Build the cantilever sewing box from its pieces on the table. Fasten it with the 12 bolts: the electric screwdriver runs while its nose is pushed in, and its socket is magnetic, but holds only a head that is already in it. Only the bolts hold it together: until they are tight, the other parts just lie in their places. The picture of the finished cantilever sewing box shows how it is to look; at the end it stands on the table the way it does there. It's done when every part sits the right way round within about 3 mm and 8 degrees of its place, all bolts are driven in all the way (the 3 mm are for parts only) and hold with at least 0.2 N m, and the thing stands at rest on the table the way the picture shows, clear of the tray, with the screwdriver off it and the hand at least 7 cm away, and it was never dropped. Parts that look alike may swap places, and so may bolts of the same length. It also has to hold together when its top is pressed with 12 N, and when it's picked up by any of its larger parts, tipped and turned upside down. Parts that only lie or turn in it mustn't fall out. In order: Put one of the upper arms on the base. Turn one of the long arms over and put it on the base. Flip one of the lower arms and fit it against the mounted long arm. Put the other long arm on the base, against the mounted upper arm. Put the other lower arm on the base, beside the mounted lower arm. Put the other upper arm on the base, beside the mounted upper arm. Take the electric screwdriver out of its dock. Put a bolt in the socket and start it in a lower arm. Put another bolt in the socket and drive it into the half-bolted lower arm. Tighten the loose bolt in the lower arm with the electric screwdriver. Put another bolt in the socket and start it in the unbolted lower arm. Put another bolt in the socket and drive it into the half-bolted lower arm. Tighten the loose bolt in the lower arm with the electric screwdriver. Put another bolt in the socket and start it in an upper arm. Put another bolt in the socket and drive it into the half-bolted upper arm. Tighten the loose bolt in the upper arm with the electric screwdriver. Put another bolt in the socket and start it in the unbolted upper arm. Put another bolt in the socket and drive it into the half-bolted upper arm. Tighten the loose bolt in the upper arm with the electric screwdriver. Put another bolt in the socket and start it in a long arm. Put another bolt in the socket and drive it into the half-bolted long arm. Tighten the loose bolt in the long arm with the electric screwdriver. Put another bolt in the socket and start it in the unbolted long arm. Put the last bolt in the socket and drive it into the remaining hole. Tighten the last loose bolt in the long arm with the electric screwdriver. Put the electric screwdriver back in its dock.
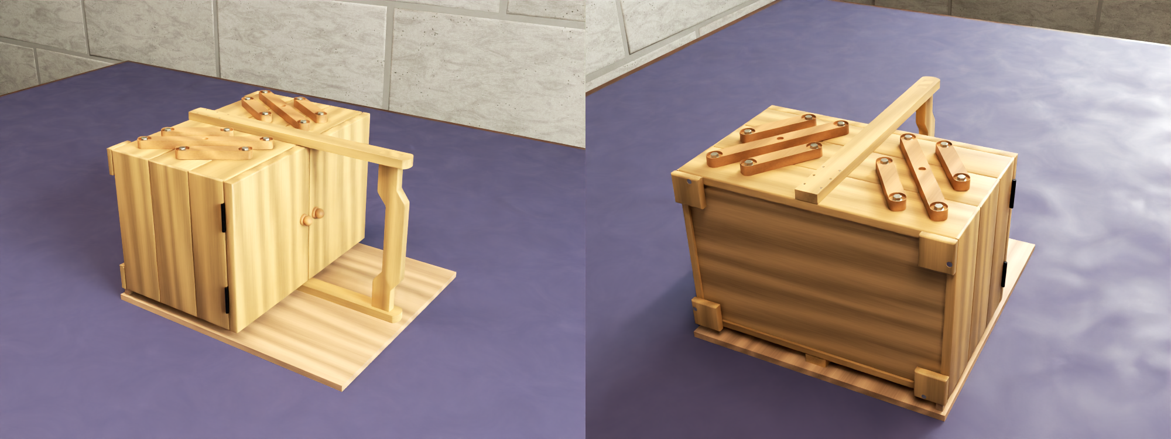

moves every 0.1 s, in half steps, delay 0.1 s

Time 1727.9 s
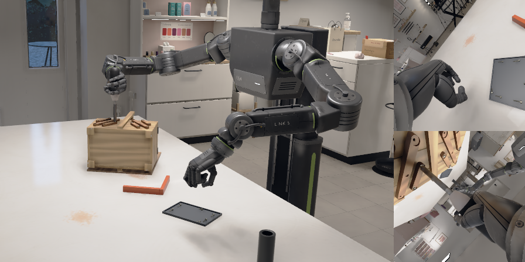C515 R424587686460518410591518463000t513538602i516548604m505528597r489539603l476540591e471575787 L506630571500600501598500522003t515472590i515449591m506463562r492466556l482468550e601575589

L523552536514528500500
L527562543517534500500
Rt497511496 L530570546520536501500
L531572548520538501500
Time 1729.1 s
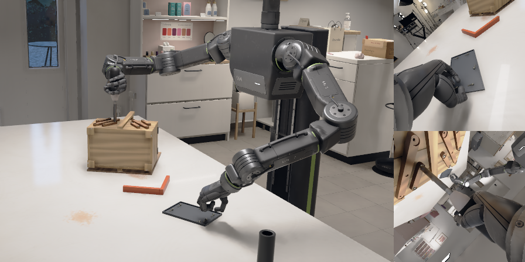C515 R424587686460518410591518463000t513538602i516548604m505528597r489539603l476541592e471575787 L515653587504598522598500479003t515472590i515449591m506463562r492466556l482468550e601585593

hold
hold
hold
Rl502498499
hold
hold
hold
hold
Rl501499500
hold
hold
hold
hold
hold
Rt497512495
hold
hold
hold
Rt497511496
hold
hold
Rl502498499
hold
hold
hold
hold
hold
hold
Rl501499500
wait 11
Rl502498499
hold
hold
hold
Rt498512495
hold
hold
hold
hold
Rl501499499
hold
hold
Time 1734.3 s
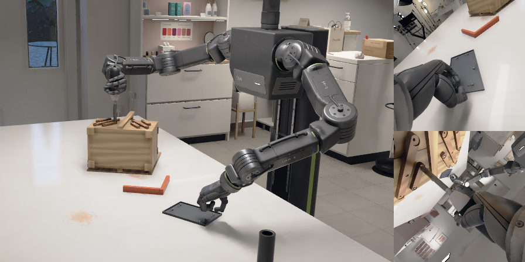C515 R424587686460518410591518463000t513539602i516548605m505528597r489539603l477539591e471575787 L515653587504598522598500480003t515472590i515449591m506463562r492466556l482468550e601585593

Rt498511496
L504502504494502503500
Rl500500501 L505504511487504504500
Ri500490496 L508508520477508505500
Rl500499500 L509512527470510506500
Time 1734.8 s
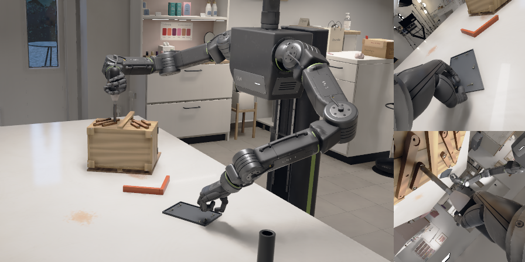C515 R424587686460518410591518463000t513539602i516547604m505528597r489539603l476540591e471575787 L515654587504598518598500478003t515472590i515449591m506463562r492466556l482468550e603584593

L509514527470510506500
L508512526476508506500
Rl501498499 L505510517484506507500
L504512510
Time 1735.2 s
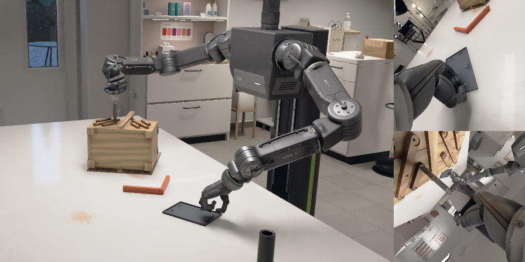C515 R424587686460518410591518463000t513538602i516547604m505528597r489539603l476540591e471575787 L516656591501600502596500473003t515472590i515449591m506463562r492466556l482468550e605582593

Rt497512495 L503510503
L501508501
L496504504
L490502507
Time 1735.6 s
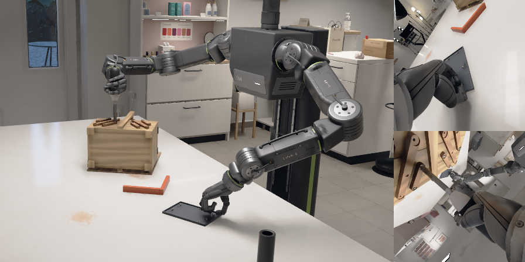C515 R424587686460518410591518463000t513539602i516547604m505528597r489539603l476540591e471575787 L517658591499600500596501472003t515472590i515449591m506463562r492466556l482468550e605583593

L487498507
L487498507
L489498505
L490500501
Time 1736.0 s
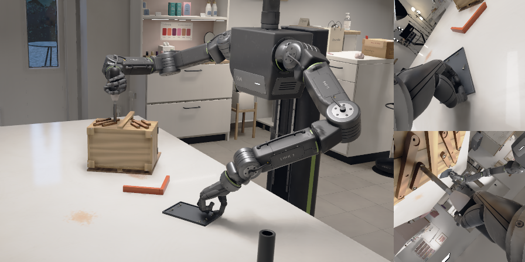C515 R424587686460518410591518463000t513539602i516547604m505528597r489539603l476540591e471575787 L514658592499600500596501472003t515472590i515449591m506463562r492466556l482468550e604585594

L492500500
L490500498
L490500498
L490498498
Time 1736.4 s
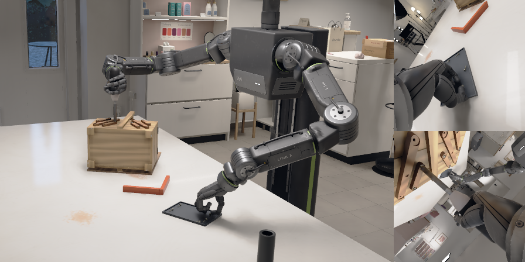C515 R424587686460518410591518463000t513539602i516547604m505528597r489539603l476540591e471575787 L512658592499600500596500472003t515472590i515449591m506463562r492466556l482468550e602586594

Ri501491497l500499500
hold
Ri500491497
Rl501498499
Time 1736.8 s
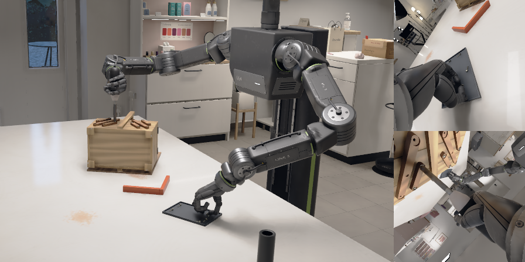C515 R424587686460518410591518463000t513539602i517547604m505528597r489539603l476540591e471575787 L511658592499600500596501472003t515472590i515449591m506463562r492466556l482468550e601586594

hold
Rt498511496
hold
Rl500499500
hold
L503496500
L503492500501498499500
L503486497503490500500
Rl501498499 L503484494506484500500
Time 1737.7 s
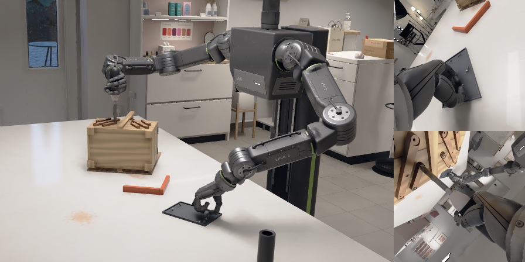C515 R424587686460518410591518463000t513539602i517547604m505528597r489539603l476540591e471575787 L511657592500600500597500474003t515472590i515449591m506463562r492466556l482468550e602586594

L506484492508474500500
L507486490514466500500
L507488487517460500500
L509490486517456500500
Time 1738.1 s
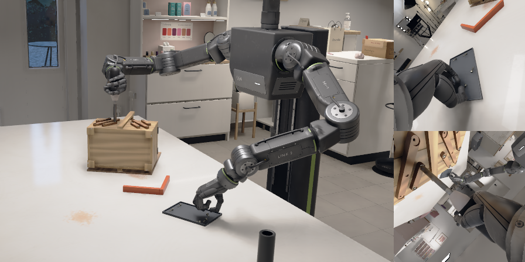C515 R424587686460518410591518463000t513539602i517547604m505528597r489539603l477540591e471575787 L512655590499600507600502491003t515472590i515449591m506463562r492466556l482468550e604584593

Rl500499500 L509492486517456500500
L509492486517456500500
L509492489517458500500
L509492489514462500500
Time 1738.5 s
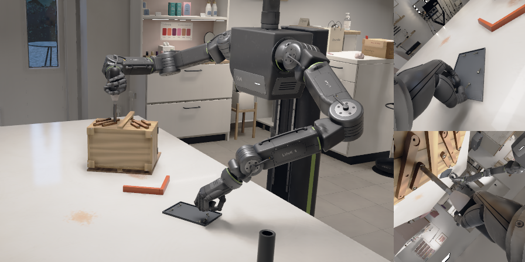C515 R424587686460518410591518463000t513539602i517547604m505528597r489539603l476540591e471575787 L513654588496599516599501516003t515472590i515449591m506463562r492466556l482468550e606583594

L509494492511470500500
Rl501498499 L506496495508478500500
hold
hold
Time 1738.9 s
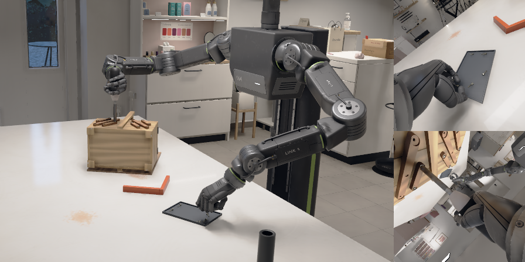C515 R424587686460518410591518463000t513539602i517547604m505528597r489539603l476540591e471575787 L514653587493598521595500530003t515472590i515449591m506463562r492466556l482468550e608582594

Rl501499500
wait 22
Ri500491497
hold
hold
hold
hold
hold
hold
hold
hold
L501500501
Rm500498498 L501502504
L501504507500498500500
Rm500499499 L500506511
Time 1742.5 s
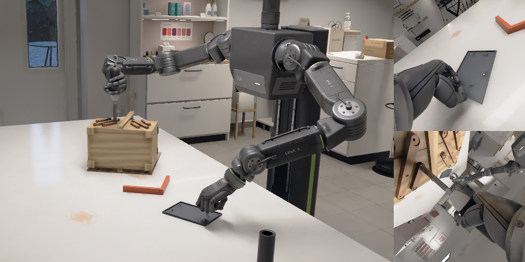C515 R424587686460518410591518463000t513539602i517547604m505528597r489539603l476540591e471575787 L514654587493597521595500531003t515472590i515449591m506463562r492466556l482468550e608583594

L500506511
L498506510
L498506510
L500506511499498501500
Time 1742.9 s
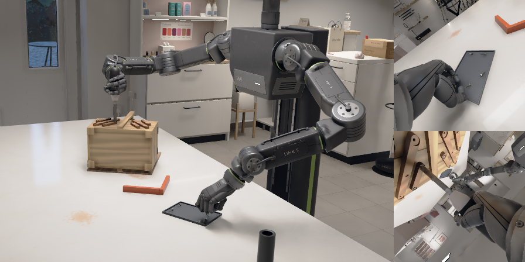C515 R424587686460518410591518463000t513539602i517547604m505528597r489539603l476540591e471575787 L513655589493597521595500531003t515472590i515449591m506463562r492466556l482468550e608584595

L500506511
L500506511500498500500
L500506508
L500506506
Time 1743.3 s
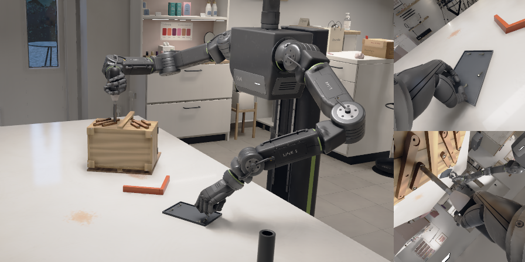C515 R424587686460518410591518463000t513539602i517547604m505528597r489539603l476540591e471575787 L513656590493597521595500532003t515472590i515449591m506463562r492466556l482468550e608586596

L501508504
L503510503
L503510503
L501508501
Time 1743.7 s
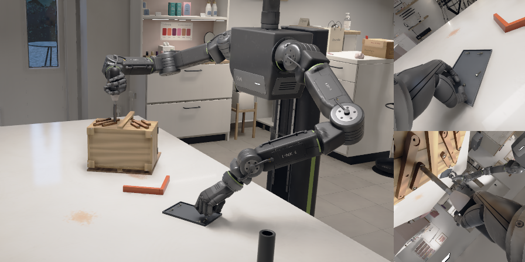C515 R424587686460518410591518463000t513539602i517547604m505528597r489539603l476540591e471575787 L513658591493598521595500532003t515472590i515449591m506463562r492466556l482468550e607587596

Rl502498499 L501506501
L501506501
hold
L503502500
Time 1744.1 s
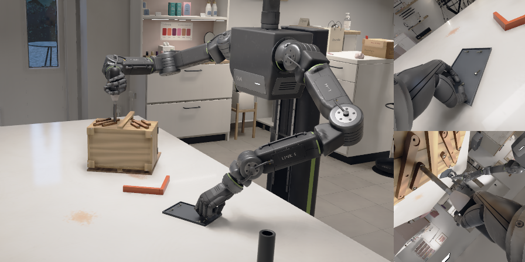C515 R424587686460518410591518463000t513539602i517547604m505528597r489539603l477540591e471575787 L513659591493597521595500532003t515472590i515449591m506463562r492466556l482468550e607587596

Rl501499500 L503502500
hold
L501502501
Rl501498499 L501498501
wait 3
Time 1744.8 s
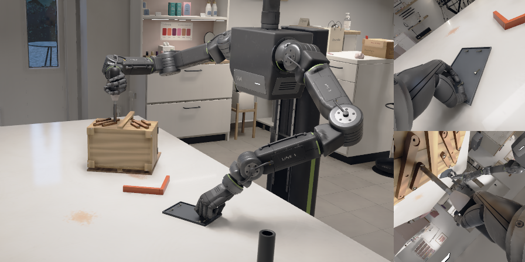C515 R424587686460518410591518463000t513539602i517547604m505528597r489539603l477539591e471575787 L513659591493598521595500532003t514472590i515449591m506463562r492466556l482468550e607588596

Lt499500500
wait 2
Rm501500500l500499500 L503502500
L503504500
Rm500499500 Lt501497499i501503499m500500499r500500499l500500499
Rm500498499 Lt501495498i501505498m500500497r500500497l500500498
Rl501498499 Lt501495498i501505498l501500498
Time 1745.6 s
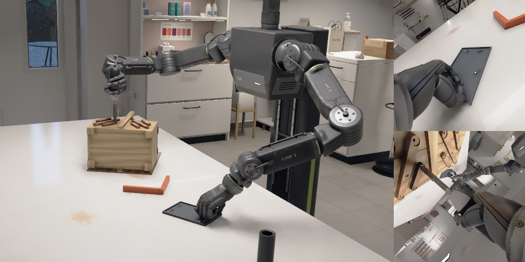C515 R424587686460517410591518463000t513539602i517547604m505528597r489539603l476540591e471575787 L513659591493598521595500532001t515471590i515450591m506463561r492466555l482468550e607588596

Rm500499499 Lt500495499i500504499m500500497l501500498
Lm500500497r500500498l501500498
L501498501t499498500i500502500r500500498l500500498
Rl501499500 Lt500497499i501503499m500500497r500500498l500500498
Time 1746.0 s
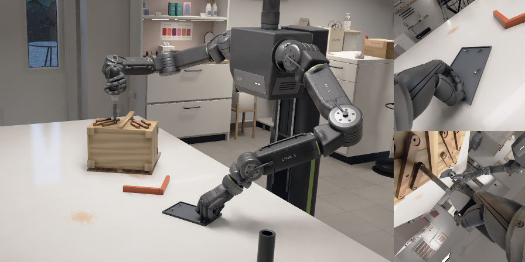C515 R424587686460518410591518463000t513539602i517547604m505528597r489539603l477539591e471575787 L513660591493598521595500532000t515466588i516454590m506463557r492466552l483467547e607588597

Lt500497499r500500498l500500498
Lm500500498r500500498
Lt500497499i500503499m500500498r500500498l500499498
Lt500498500i500502500m500499498r500499498l500499499
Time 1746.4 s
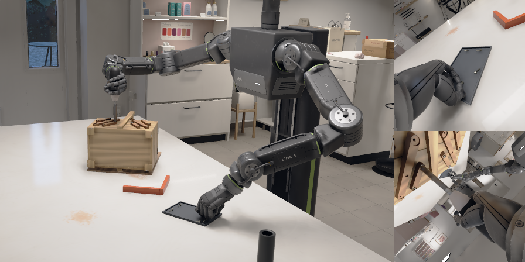C515 R424587686460518410591518463000t513539602i517547604m505528597r489539603l476540591e471575787 L513660591493597521595500532000t515466589i517454590m506463555r492466550l483467545e607588597

L503502500t500497499i500503499
Ll500499499
Lt500498499m500500501r499499500l500499500
hold
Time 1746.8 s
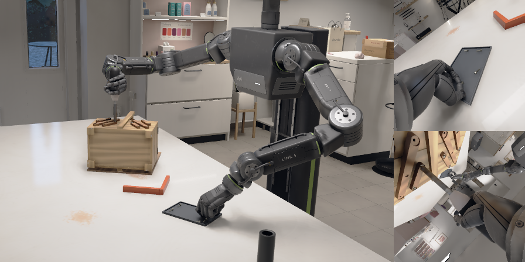C515 R424587686460517410591518463000t513539602i517547604m505528597r489539603l476540591e471575787 L513660591493597521595500532000t515466589i516455590m506462553r492465548l482466543e607588596

Lm500501502l500500501
Lr500500501
Rl502498499
hold
Lt501498500
Lm500500501
hold
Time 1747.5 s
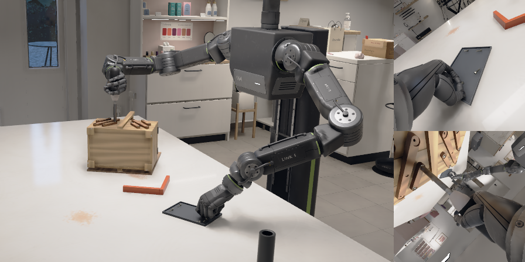C515 R424587686460517410591518463000t513539602i517547604m505528597r489539603l477539591e471575787 L513660591493597521595500532000t515466589i516455590m506463555r491465549l482466544e607588597

hold
L501500501l500500501
L501494501
Rl501499500 L503488500
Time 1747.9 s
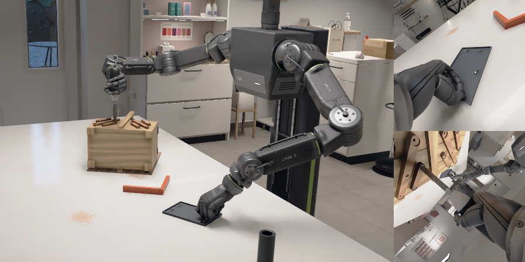C515 R424587686460518410591518463000t513539602i517547604m505528597r489539603l477539591e471575787 L513659591493598521595500532000t515466589i516455590m506463556r491465549l482466545e607588596

L503484500t500497499
L503482500t500496498l500500499
Rl501498499 L501482501i501504498m500499499r500499499
L501486501t501495498m500499498r500499498l500499498
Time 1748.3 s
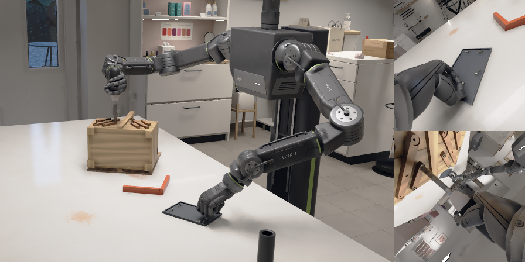C515 R424587686460518410591518463000t513539602i517547604m505528597r489539603l476540591e471575787 L513657591493598521595500532000t516466590i516455591m506463556r491465549l482466545e608586596

L501490501
Lm500500498
hold
hold
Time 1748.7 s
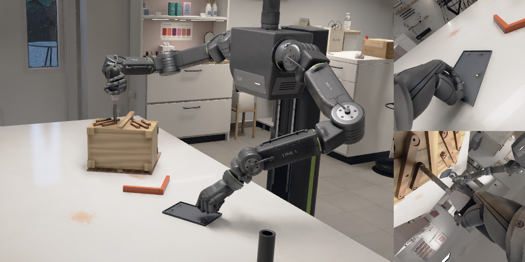C515 R424587686460518410591518463000t513539602i517547604m505528597r489539603l477539591e471575787 L513656591493597521595500532000t516466590i516455591m506462553r492464547l481465543e608586596

hold
hold
hold
hold
hold
hold
hold
hold
hold
hold
hold
hold
hold
hold
Lt501495497
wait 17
Rl500499500
hold
hold
hold
Rl501498499
hold
hold
Li500504498
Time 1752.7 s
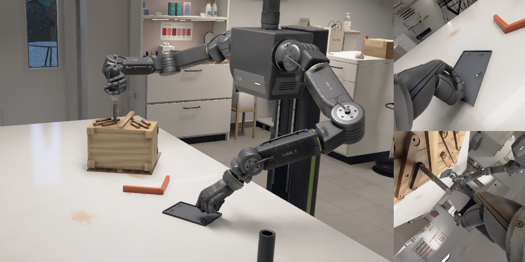C515 R424587686460518410591518463000t513539602i517547604m505528597r489539603l476540591e471575787 L513656591493597521595500532000t516466590i516455591m506462553r492464547l481465543e608586596

hold
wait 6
Rl501499500
L501498504
R504494502 L500494506
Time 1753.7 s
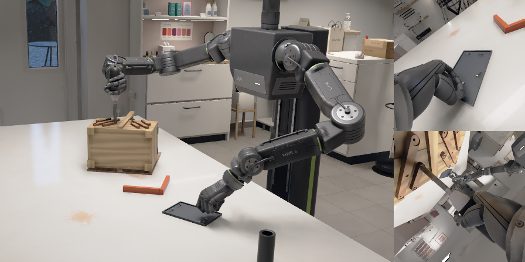C515 R424587686460518410591518463000t513539602i517547604m505528597r489539603l476540591e471575787 L513656591493597521595500532000t516466590i516455591m506463553r492464547l481465543e608586596

R504490502 L497490511
R504486502 L492482518
R509484497500502497500 L487476527
R514484492499506493500 L483468535
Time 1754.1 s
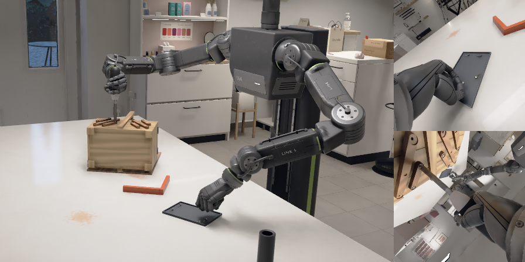C515 R424586686460518410591518463000t513539602i517547604m505528597r489539603l476540591e471574788 L512654593493598521595500532000t516466590i516455591m506463553r492464547l481465543e608586596

R524484485495510489500 L479460542
R536488480492514483500 L479454548
R547492472489518477500l502498499 L476450550
R559496466488520473500 L473450553
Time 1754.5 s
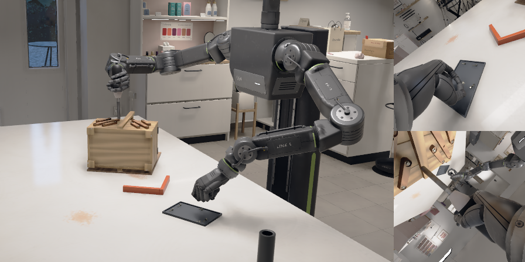C515 R428584683456518412590511457000t513539602i517547604m505528597r489539603l476540591e472575790 L508648599493598521595500532000t516466590i516455591m506463553r492464547l481465543e607587596

R569502459487524469500 L475450552
R573504455485526467500 L475454549
R576506455484528466500 L478458543
R578506454483528464500 L483466535
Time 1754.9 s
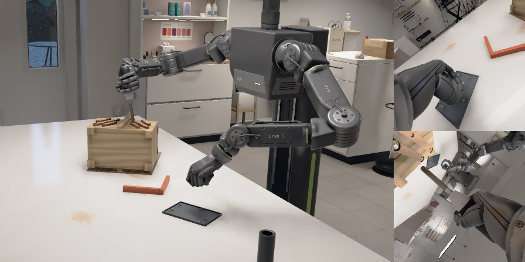C515 R438585677447520417583492445000t513539602i517547604m505528597r489539603l477540591e474577792 L504640607493598521595500532000t516466590i516455591m506463553r492464547l481465543e604590597

R576506453483528464500 L488472528
R578506451484528463500 L492480521
R576506453484528463500 L495488513
R576508453484528463500i500490497 L498494507
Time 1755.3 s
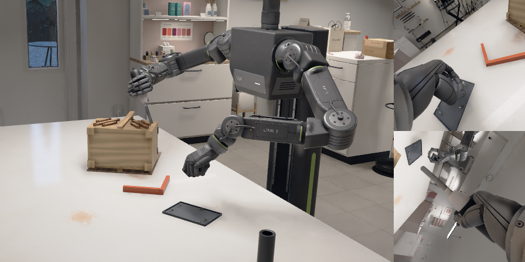C515 R449586669439524425569470434000t513539602i517547604m505528597r489539603l477540591e473577789 L502636612493598521595500532000t516466590i516455591m506463553r492464547l481465543e602591597

R573512455485528464500l501499500
R570516458485528464500i499490496
R565524464485528464500
R559532466485528464500l501498499 Lt501495496
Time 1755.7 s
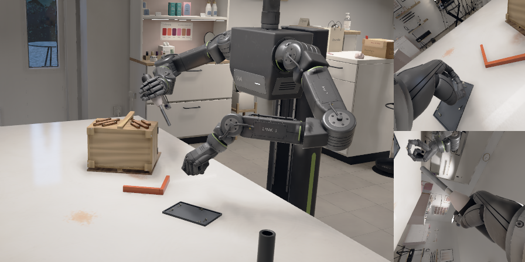C515 R461589661433531433550451428000t513538602i517547604m505528597r489539603l476540591e471582781 L501636612493598521595500532000t516466590i516455591m506463553r492464547l481465543e601591597

R550544472485530464500i500491497
R543554476484530466500t498512495
R536564480484530466500
R530570482483530464500
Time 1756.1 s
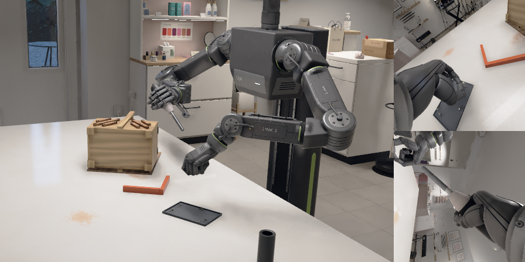C515 R468597657429539441527437427000t513539602i516547604m505528597r489539603l477539591e477596772 L501636612493598521595500532000t516466590i516455591m506463553r492464547l481465543e601591597

R527574485484528463500
R526576487484528463500
R523576486485528464500
R523578486485530464500
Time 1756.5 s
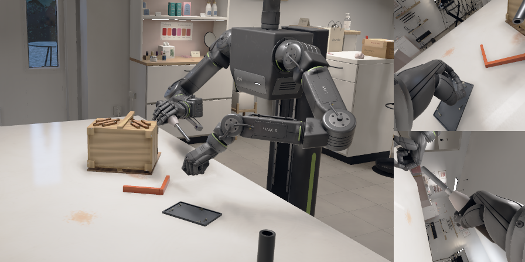C515 R472610654430549448501428431000t513539602i516547604m505528597r489539603l477539591e488609766 L501636612493597521595500532000t516466590i516455591m506463553r492464547l481465543e601591597

R524578485485530464500l500499500
R526578487483530464500e570548458
R526576487484530466500
R526576487485528464500
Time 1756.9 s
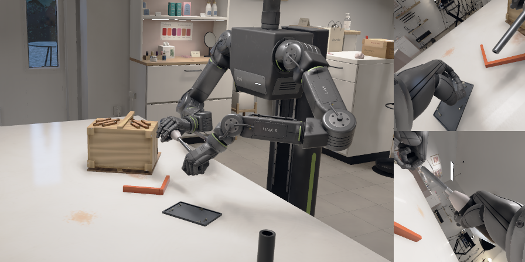C515 R476623651432558455475424440000t513539602i516547604m505528597r489539603l476540591e500618759 L501636612493597521595500532000t516466590i516455591m506463553r492464547l481465543e601591597

R524572485487526466500 Lt500494497
R525566482487524469500t498511496
R523554478488522473500
R522542477491518479500l501498499
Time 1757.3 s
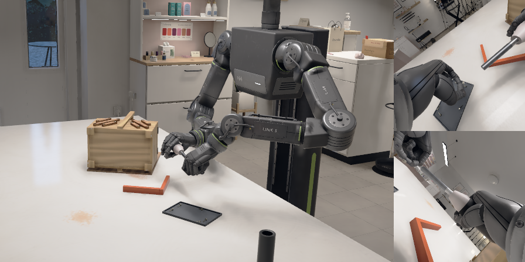C515 R480636648438567460453426451000t513539602i516547604m505528597r489539603l476540591e510622752 L501636612493597521595500532000t516466590i516455591m506463553r492464547l481465543e601591597

R519532476493512484500
R515520478496508490500
R510510479499504493500
R507504485499502496500
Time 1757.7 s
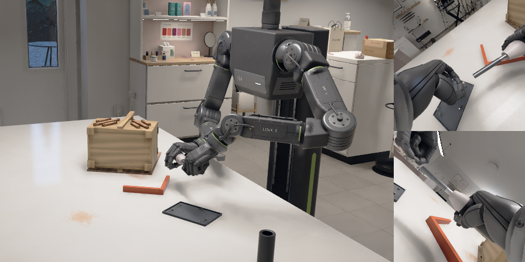C515 R483641644440570461443429458000t513538602i516547604m505528597r489539603l476539591e514623746 L501636612493597521595500532000t516465590i516455591m506463553r492464547l481465543e601591597

R505500490
R503498497
Rl500499500
hold
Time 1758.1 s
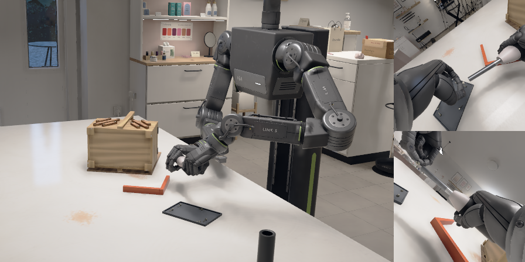C515 R483642642441571461442430459000t513538602i516547604m505528597r489539603l476540591e515623745 L501636612493597521595500532000t516465590i516455591m506463553r492464547l481465543e601591597

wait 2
Lt501494496i501505498
Lt501489492i502509495m500500501
Rl501498499 Lt502484488i503514491
Rt497512495m500500501 Lt502483487i503514490
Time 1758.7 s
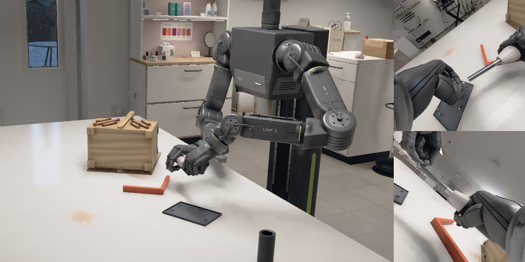C515 R484642642441571461442430459000t513538602i516547604m505528597r489539603l476540591e515623745 L501636612493597521595500532000t516465590i516455591m506463553r492464547l481465543e601591597

Li503515490m500500499
Rm500500499
Rt498511496m500499499
Rm500499499l500499500
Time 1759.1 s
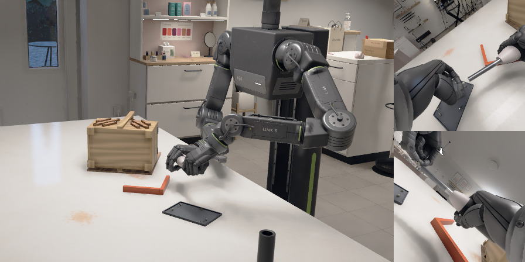C515 R484642642441571461442430459000t513539602i516547604m505528597r489539603l476539591e515623745 L501636612493597521595500532000t516465590i516455591m506463553r492464547l481465543e601591597

hold
hold
hold
hold
hold
hold
hold
hold
Rl501498499
hold
hold
hold
Rl500499500
hold
hold
hold
hold
hold
hold
Rt497512495
hold
hold
hold
hold
hold
hold
hold
hold
Rl501498499
hold
hold
Rl500499500
hold
hold
hold
hold
hold
Rt498511496
hold
hold
Rl501498499
hold
hold
Rl500499500
Rm500499499
hold
hold
hold
hold
hold
hold
hold
Rl501498499 Lt502482486
hold
hold
Rl500499500
hold
hold
hold
hold
hold
hold
Rt497512495
hold
hold
Rl501498499
hold
hold
Rl500499500
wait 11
Rl501498499
hold
hold
R503496500
R504496496l500499500
R506496492
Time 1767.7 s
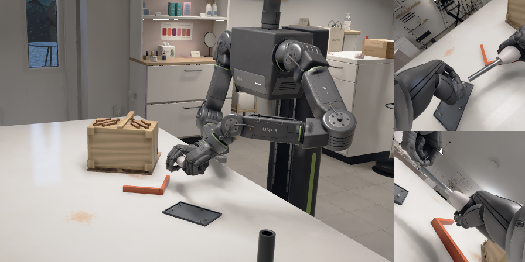C515 R484642642441571461442430459000t513539602i516547604m505528597r489539603l476539591e515623744 L501636612493597521595500532000t516465590i516455591m506463553r492464547l481465543e601591597

R506496492
R504496493
hold
hold
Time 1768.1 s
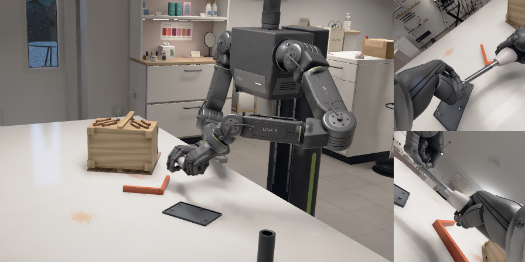C515 R484642640441571461442430459000t513539602i516547604m505528597r489539603l476540591e516623743 L501636612493597521595500532000t516465590i516455591m506463553r492464547l481465543e601591597

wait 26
Rt498511496
hold
hold
hold
hold
hold
Rm500500501
hold
Rm500499500
Rm500499499
hold
hold
Li503515490
hold
hold
hold
